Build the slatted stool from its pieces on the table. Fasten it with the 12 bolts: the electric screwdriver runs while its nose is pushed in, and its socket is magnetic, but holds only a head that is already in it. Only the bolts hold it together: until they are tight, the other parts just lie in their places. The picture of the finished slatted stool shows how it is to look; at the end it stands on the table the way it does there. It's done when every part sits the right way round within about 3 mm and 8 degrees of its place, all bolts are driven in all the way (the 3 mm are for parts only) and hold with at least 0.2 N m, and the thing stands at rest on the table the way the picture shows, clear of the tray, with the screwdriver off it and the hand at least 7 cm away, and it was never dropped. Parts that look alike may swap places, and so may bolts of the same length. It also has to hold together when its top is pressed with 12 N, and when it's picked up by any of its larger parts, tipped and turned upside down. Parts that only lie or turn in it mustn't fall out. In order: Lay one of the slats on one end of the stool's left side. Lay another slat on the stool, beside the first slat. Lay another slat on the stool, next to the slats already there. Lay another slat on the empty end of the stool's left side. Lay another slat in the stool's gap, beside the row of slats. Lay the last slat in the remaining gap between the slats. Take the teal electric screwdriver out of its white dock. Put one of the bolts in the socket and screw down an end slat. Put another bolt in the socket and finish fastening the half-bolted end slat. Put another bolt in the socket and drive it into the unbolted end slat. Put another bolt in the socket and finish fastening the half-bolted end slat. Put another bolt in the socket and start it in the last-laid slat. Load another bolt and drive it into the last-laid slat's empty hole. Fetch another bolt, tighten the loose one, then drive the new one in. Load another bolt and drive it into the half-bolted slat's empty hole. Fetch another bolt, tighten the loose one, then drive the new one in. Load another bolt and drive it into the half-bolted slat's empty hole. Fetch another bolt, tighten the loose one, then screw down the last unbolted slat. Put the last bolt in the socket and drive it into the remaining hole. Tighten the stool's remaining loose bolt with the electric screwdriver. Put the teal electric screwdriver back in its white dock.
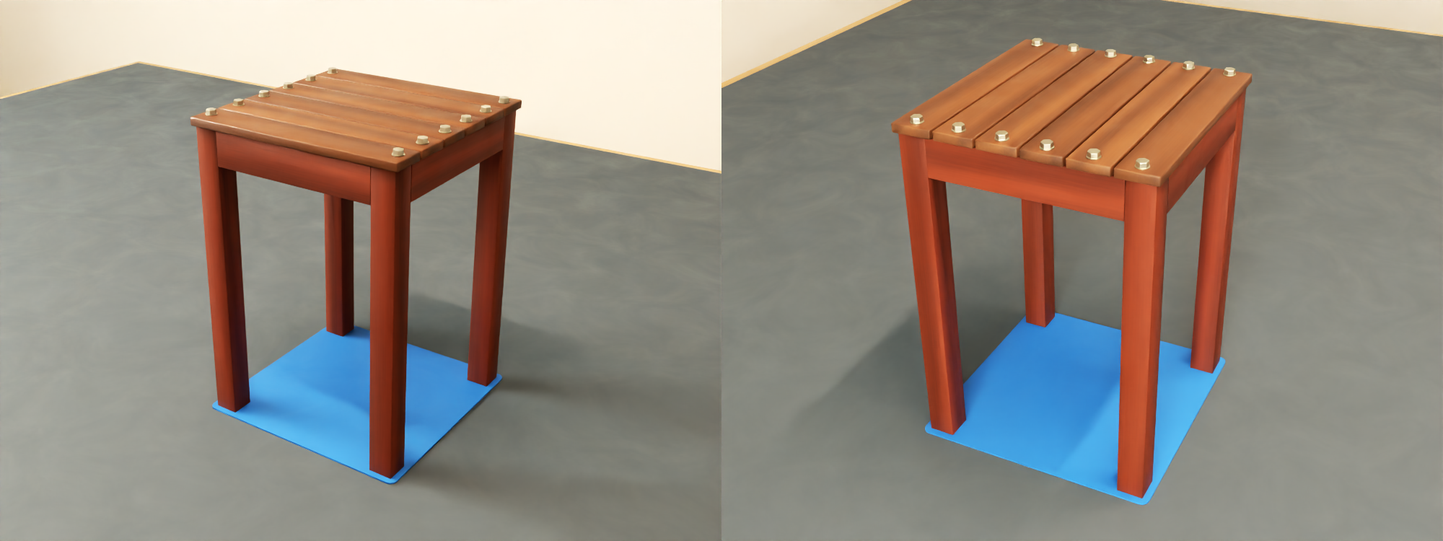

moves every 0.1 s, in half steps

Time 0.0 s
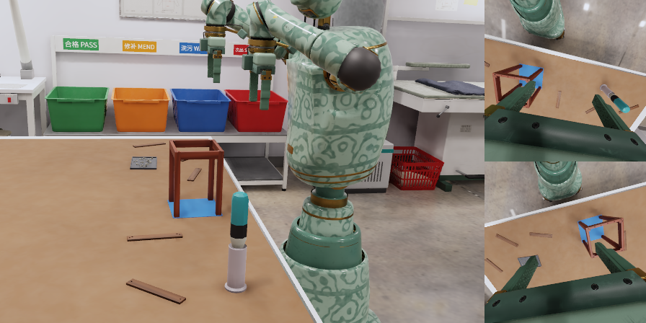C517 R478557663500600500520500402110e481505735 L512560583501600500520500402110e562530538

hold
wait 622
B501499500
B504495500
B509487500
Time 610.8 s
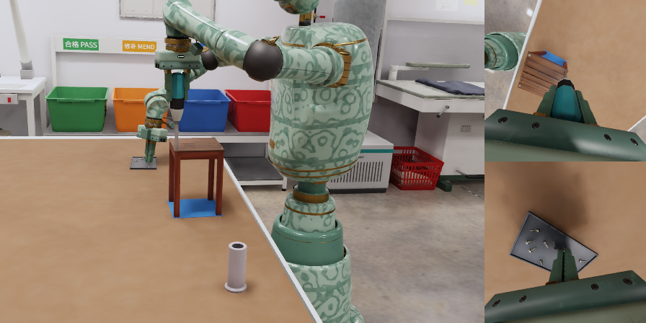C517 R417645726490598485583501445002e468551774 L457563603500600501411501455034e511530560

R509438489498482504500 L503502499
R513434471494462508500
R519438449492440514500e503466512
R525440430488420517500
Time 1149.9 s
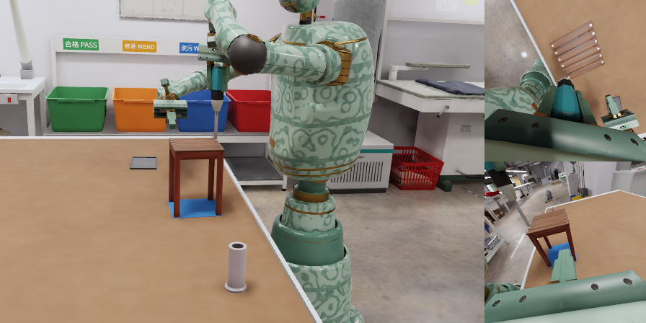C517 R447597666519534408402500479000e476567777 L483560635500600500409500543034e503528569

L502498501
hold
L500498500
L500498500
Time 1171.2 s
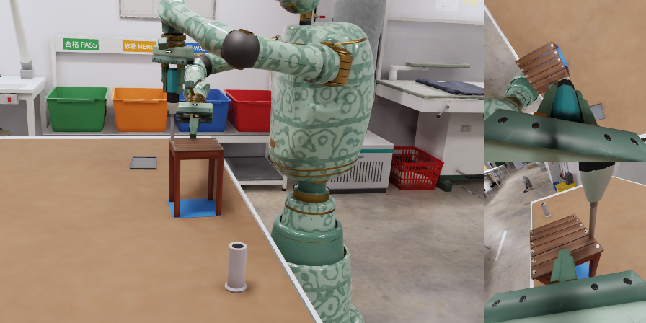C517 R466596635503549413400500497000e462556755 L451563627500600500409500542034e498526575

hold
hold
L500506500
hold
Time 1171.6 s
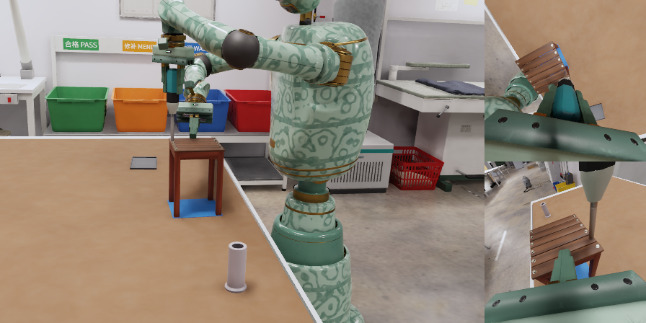C517 R466596635503549413400500497000e462556755 L451563627500600500409500542034e498526575

hold
L500506500
hold
hold
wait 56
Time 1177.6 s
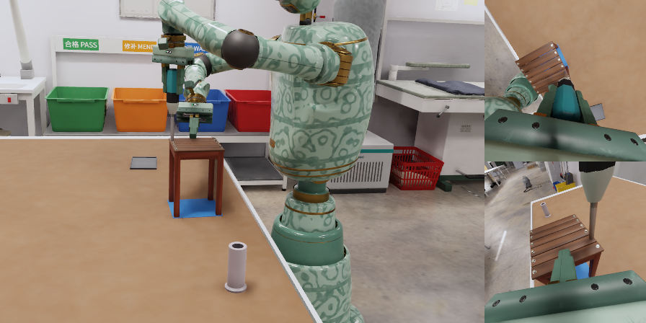C517 R466596635503549413400500497000e462556755 L451563627500600500409500542034e498526575

hold
hold
hold
hold
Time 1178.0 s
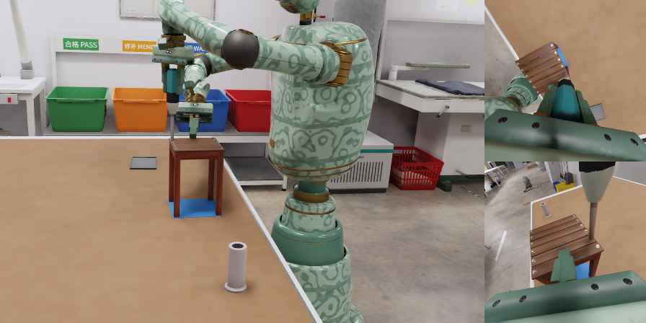C517 R466596635503549413400500497000e462556755 L451563627500600500409500542034e498526575

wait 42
L500504500
L500500500
L500490500
L500478500
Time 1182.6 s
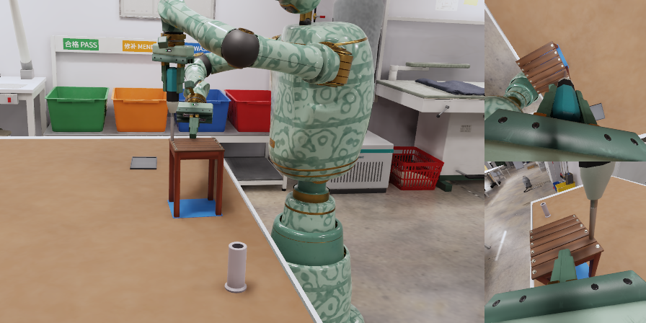C517 R466596635503549413400500497000e462556755 L451562627500600500409500542034e498525575

L502472501
L504468502
L504478502
hold
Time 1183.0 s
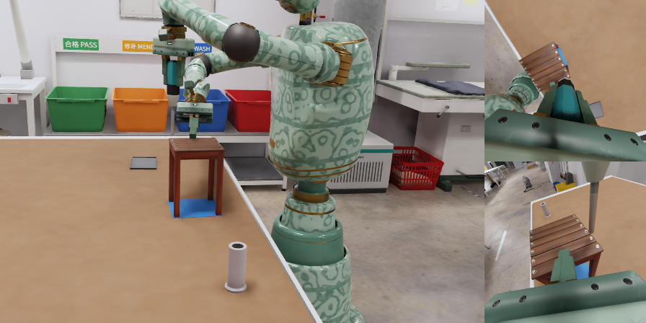C517 R466596635503549413400500497000e462556755 L451557627500600500409500543034e499522575

hold
hold
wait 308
L505492498
L512486497
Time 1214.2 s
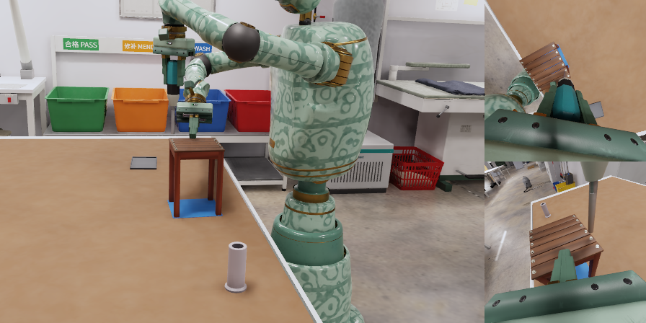C517 R466596635503549413400500497000e462556755 L452556627500600500409500543034e499522575

L530484492
L550486487
L569490483
L582492480
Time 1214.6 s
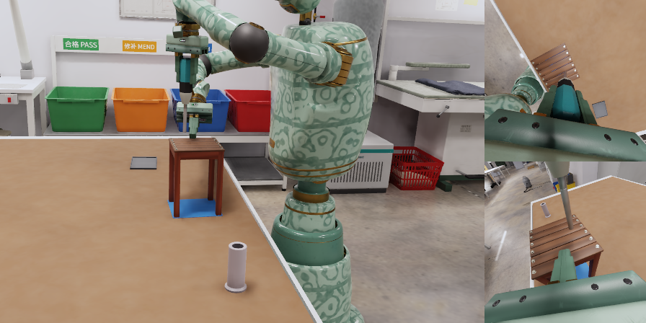C517 R466596635503549413400500497000e462556755 L463554624499600500409499542034e503522569

L589494479
L589494479
L583494481501500498500
L575494484
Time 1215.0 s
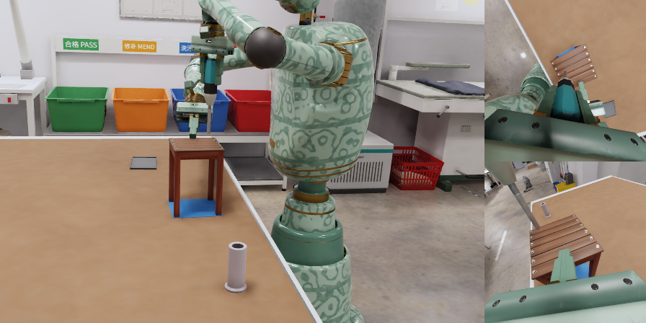C517 R466596635503549413400500497000e462556755 L480554620499600501410499543034e512523560

L559496487
L539498491
L519498497
hold
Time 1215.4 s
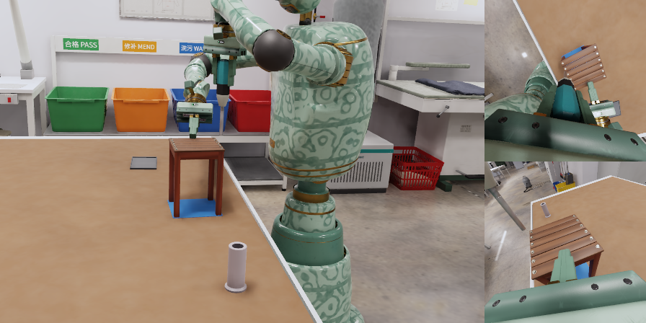C517 R466596635503549413400500497000e462556755 L487554618500600501409500542034e517524557

hold
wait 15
L501500498
L501508498
L501516498
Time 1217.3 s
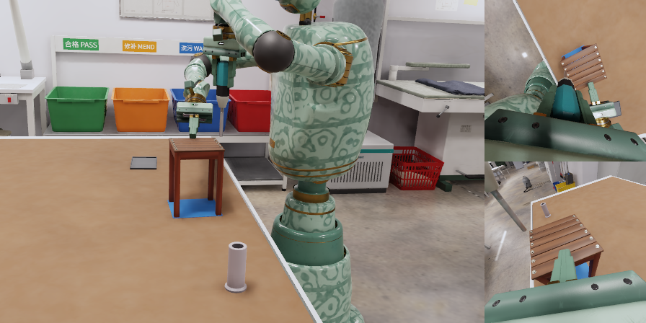C517 R466596635503549413400500497000e462556755 L487555618500600501410500543034e517525556

L501520498
L502522496
L500520496
L499514497
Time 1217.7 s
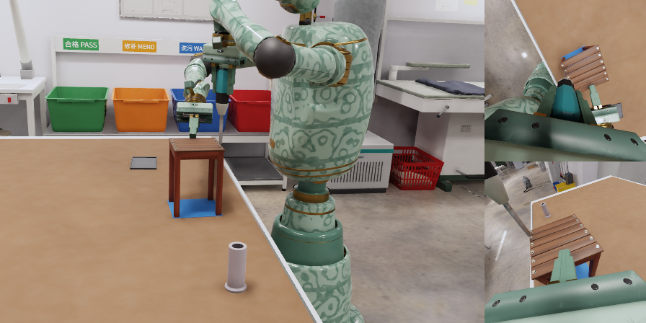C517 R466596635503549413400500497000e462556755 L487560617500600501409500543034e518528555

L500506500
hold
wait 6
L502498501
L500502500
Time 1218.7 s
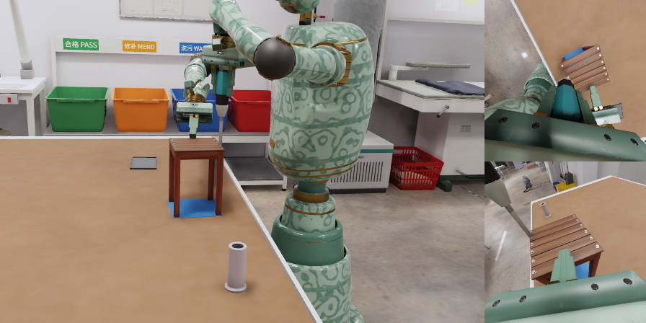C517 R466596635503549413400500497000e462556755 L487561617500600501410500543034e518529555

L501504498
L501504498
hold
L500506500
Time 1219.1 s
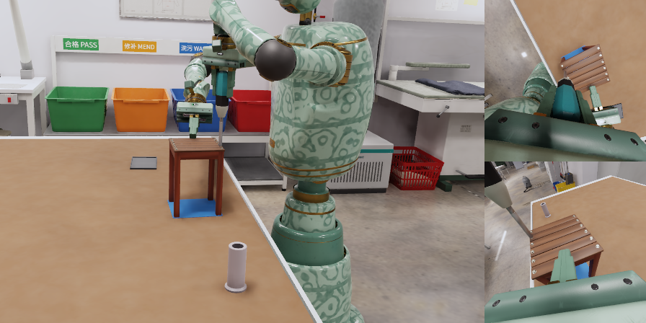C517 R466596635503549413400500497000e462556755 L487561617500600501410499543034e518529555

hold
L500508500
hold
hold
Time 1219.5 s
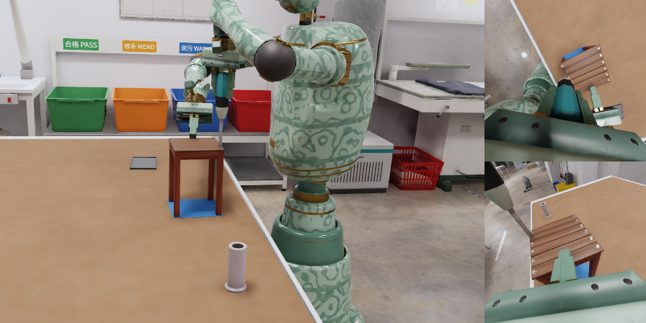C517 R466596635503549413400500497000e462556755 L487562617500600501409499542034e518530555

hold
hold
hold
hold
L500500500
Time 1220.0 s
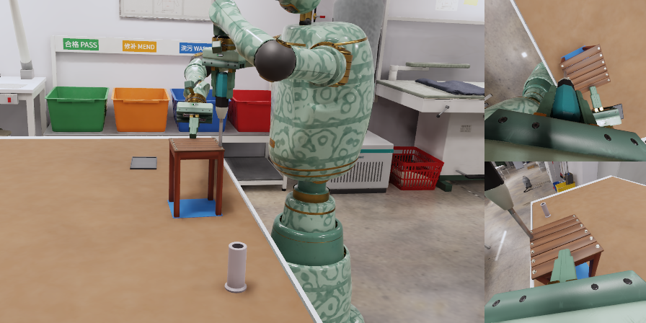C517 R466596635503549413400500497000e462556755 L487562617500600501409499542034e518530555

L500498500
L500498500
L500498500
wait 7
L500502500
L500506500
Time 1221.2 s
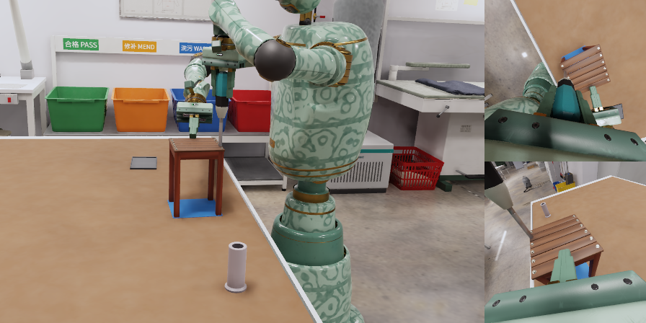C517 R466596635503549413400500497000e462556755 L487562617500600501409500542034e518529555

L500510500
L501510498
hold
L500506500
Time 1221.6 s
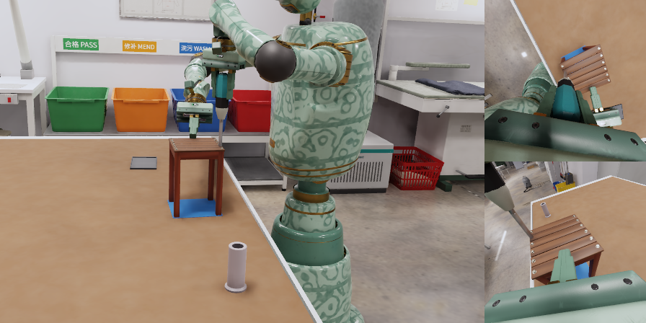C517 R466596635503549413400500497000e462556755 L487563617500600501409499542034e518530555

hold
hold
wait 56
L500500500
L501494498
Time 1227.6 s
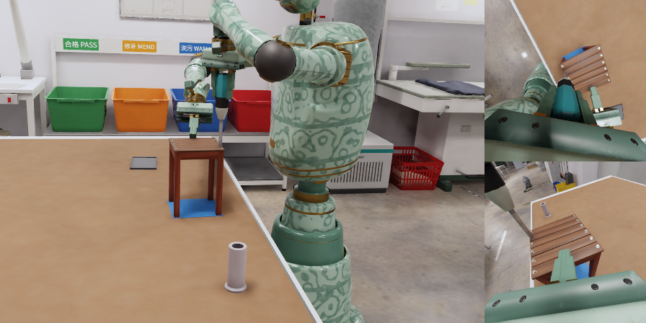C517 R466596635503549413400500497000e462556755 L487562617500600501409500543034e518530555

L502482496
L502466490500502500500
L503446475497506501500
L506436457499510502500
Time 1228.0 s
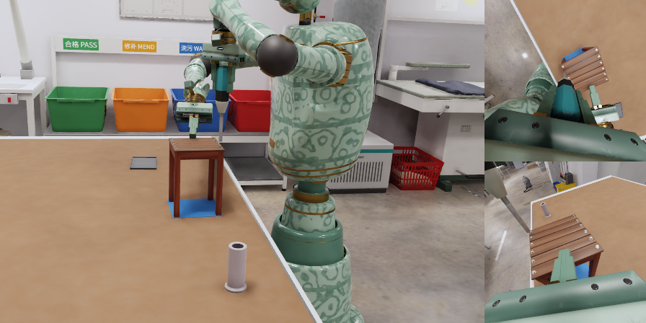C517 R466596635503549413400500497000e462556755 L487556615500600500410500544034e520526554

R502498501 L509434436500514500500
R501490503502500501525 L513442422500518500500
R499476513 L515460413500520500500
R496468529500500500535 L519476405500520500500
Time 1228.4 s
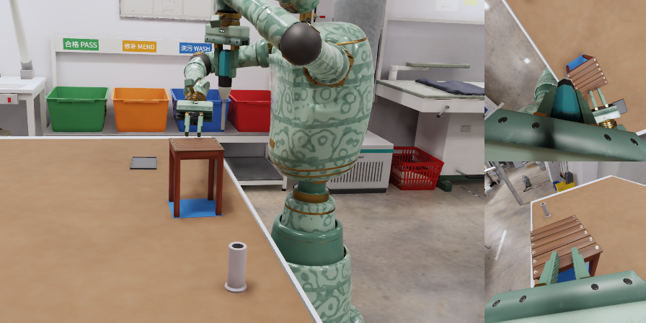C517 R466594636503550413400500497025e462555756 L489545599500600501416499555034e534519549

R489468554 L517486398498520499500
R483472576500500500507 L515492395497520501500
R478474593e526444584 L515498395497520501500
R476474601 L516496395500520500500
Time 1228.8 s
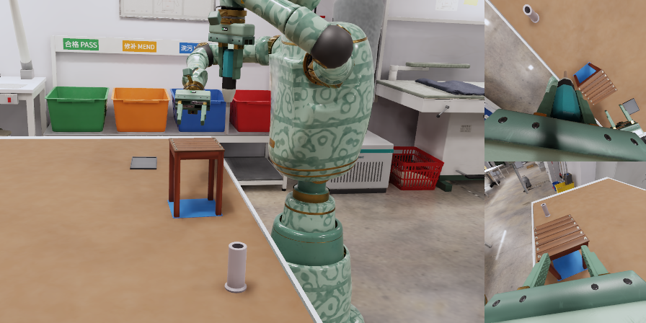C517 R462588651502550413400500497060e465546769 L492544578500600501425499567034e549520544

R476476603 L518496396500520500500
R477476604 L518498396497520501500
R479476605 L518498396497520501500
R481476606 L516498396498520499500
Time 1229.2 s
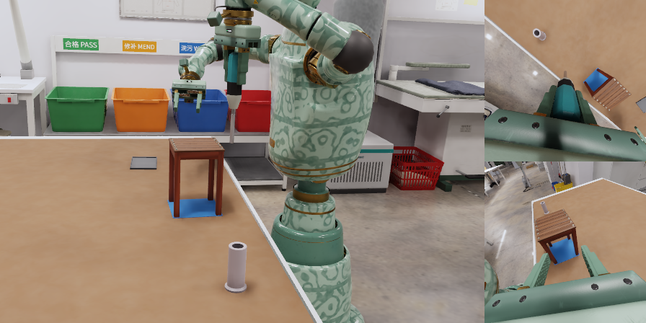C517 R457583672502550413400500497060e477543788 L496544556500600501436499577034e560522543

R482480604 L515498395498520499500
R479480605 L513498394498520499500
R479480605 L512500396497520501500
R478478607 L513508398497520501500
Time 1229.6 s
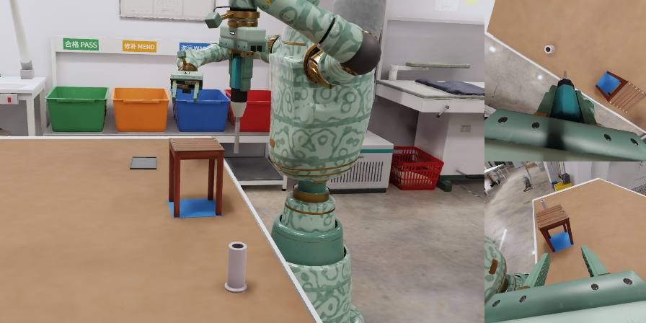C517 R453579694502550413400500497060e492543802 L498544534500600501448499585034e563522543

R478476607 L513528412498520499500
R477476606 L513552427498520499500
R478480602 L508574442498520499500
R482482593 L503588453497520501500
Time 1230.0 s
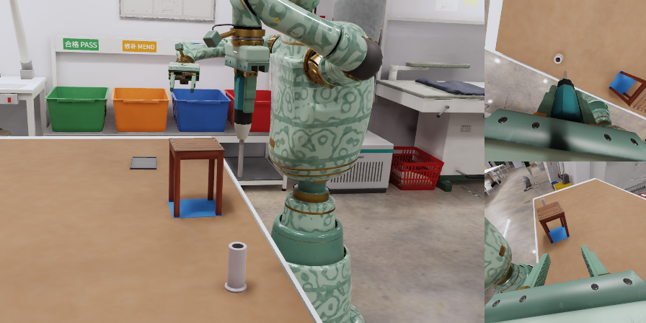C517 R448574716502550413400500497060e503540809 L501554518500600501461499592034e564526542

R488486571 L503590460497520501500
R490492546 L506582463497518501500
R495496522 L506564472500514500500
L504540482500508500500
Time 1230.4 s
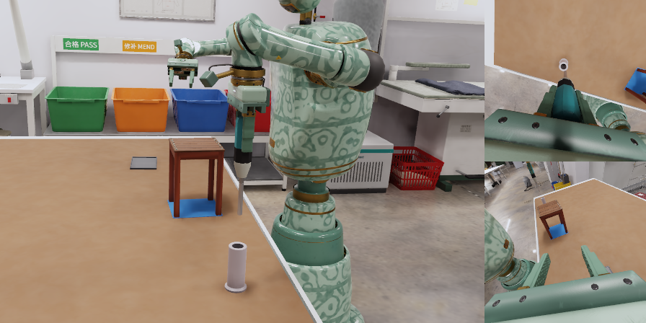C517 R446572726503550413400500497060e507539810 L502571511500600501472499596034e566531542

L501516492498504499500
R501500503
L501496503
hold
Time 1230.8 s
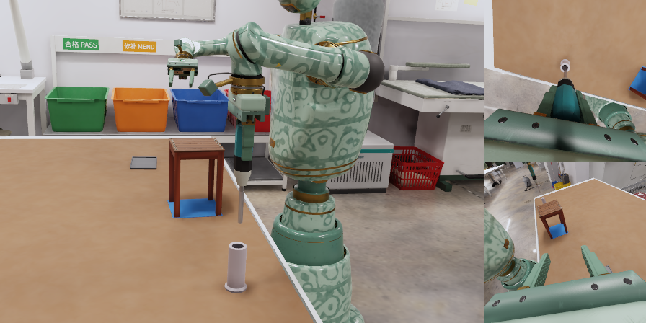C517 R446572726503550413400500497060e507539810 L502574510500600500474500597034e566532542

hold
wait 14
L500500500
L500506500
L500516500
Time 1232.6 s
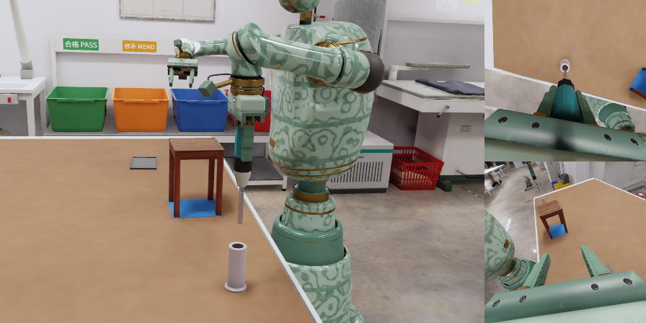C517 R446572726503550413400500497060e507539810 L502575510501600500474500597034e566532542

L500530500
L498542499
L498552499
L499556497
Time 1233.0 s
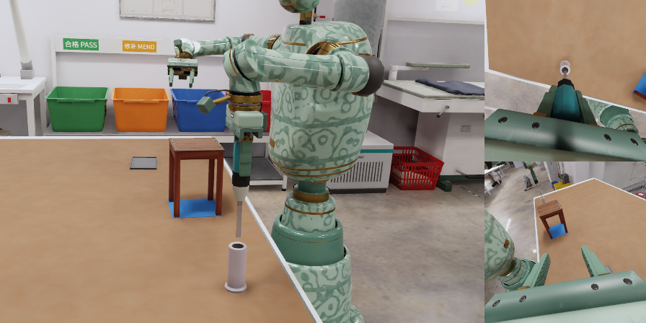C517 R446572726503550413400500497060e507539810 L501584509501600500474500597034e566534541

L501558498
L503560499
L502562501
L502560501
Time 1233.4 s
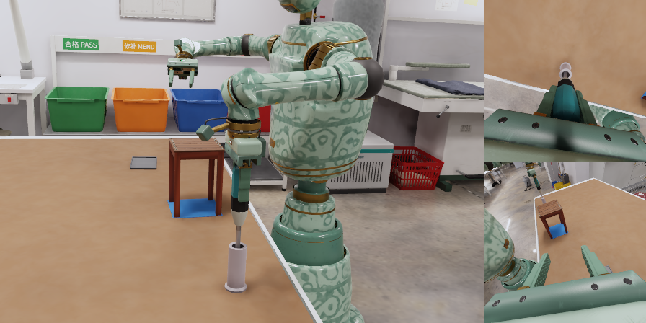C517 R446572726503550413400500497060e507539810 L501597509501600500474500597034e565536541

L502552501
L502544501
L502532501
L500522500
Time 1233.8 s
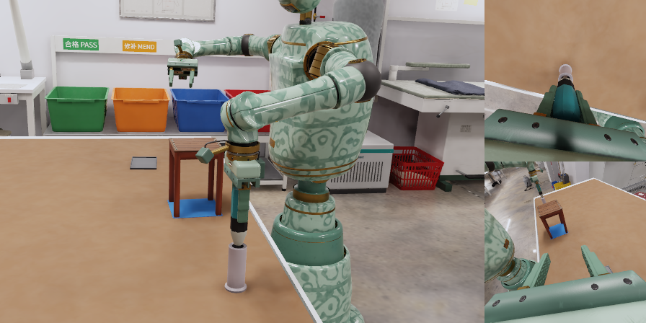C517 R446572726503550413400500497060e507539810 L501607509501600500474500597034e564537541

L499516502
L501512503
L501506503
hold
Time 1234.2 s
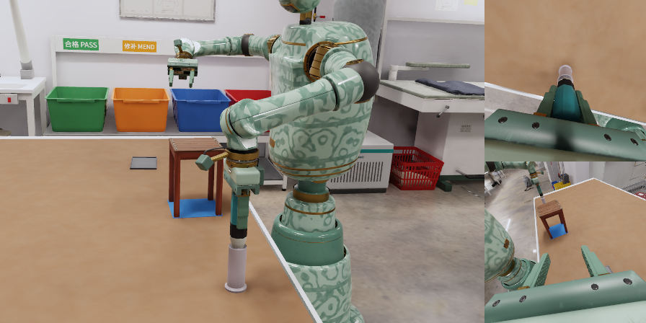C517 R446572726503550413400500497060e507539810 L501610509501600500474500597034e563537541

hold
hold
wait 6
L502504501502500501518
hold
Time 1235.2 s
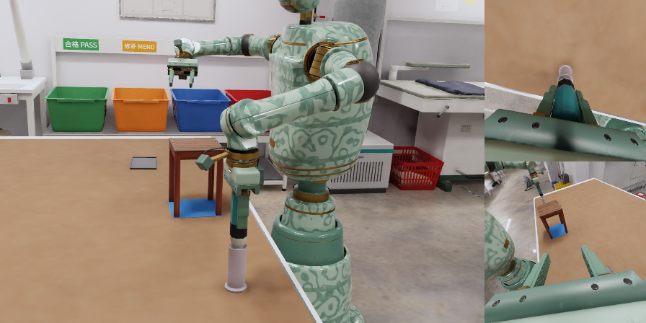C517 R446572727503550413400500497060e507539810 L501611509500600500474500597049e563537541

L500502500
hold
hold
hold
L502496501
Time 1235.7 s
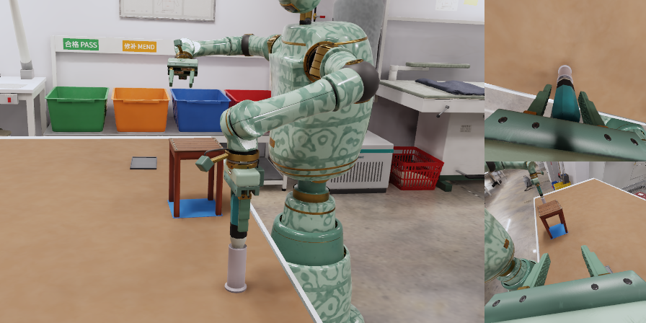C517 R446572727503550413400500497060e507539810 L501611509500600500474500597052e563537541

L502490501
L500480500
L502468501
L502454501
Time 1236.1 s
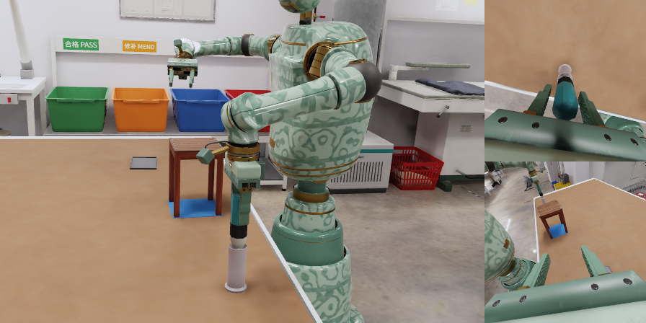C517 R446572726503550413400500497060e507539810 L502606509500600500474500597052e564537541

L503440499
L503432499
L501424498
L501422498
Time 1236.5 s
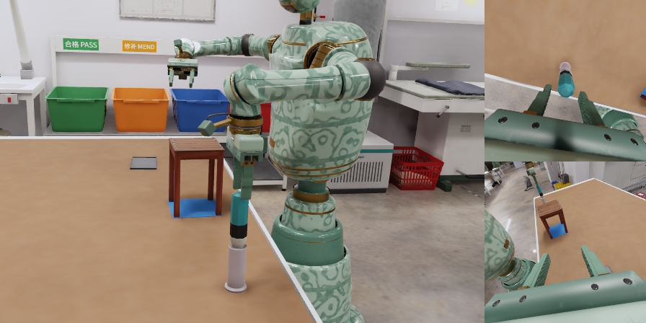C517 R446572726503550413400500497060e507539810 L502591509500600500474500597052e567536541

L501426498
L500436500
L497452501
L500470500
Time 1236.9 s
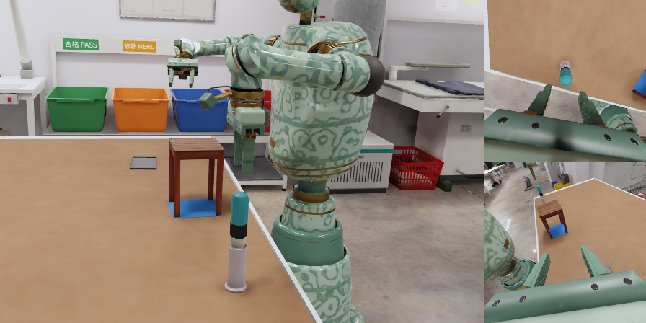C517 R446572727503550413400500497060e507539810 L502579509500600500474500597052e566534541

hold
hold
hold
hold
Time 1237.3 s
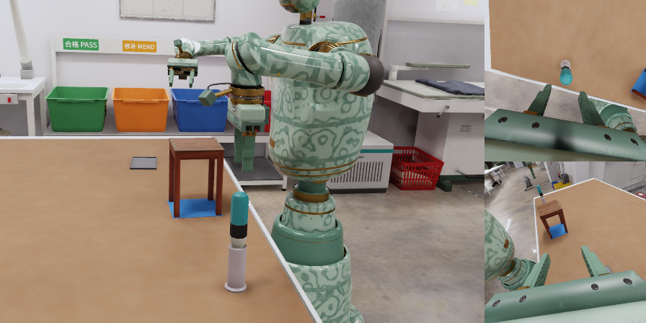C517 R446572726503550413400500497060e507539810 L502579509500600500474500597052e566533542

hold
hold
hold
hold
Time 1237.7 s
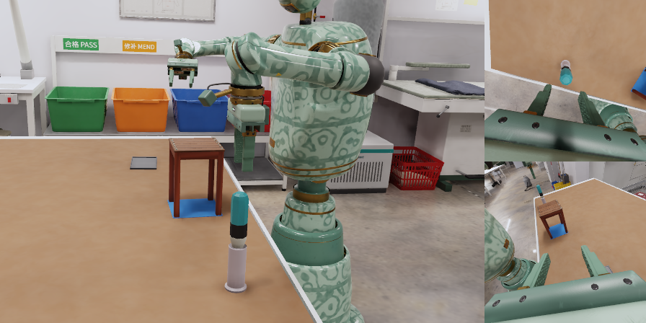C517 R446572726503550413400500497060e507539810 L502579509500600500474500597052e566533541

done
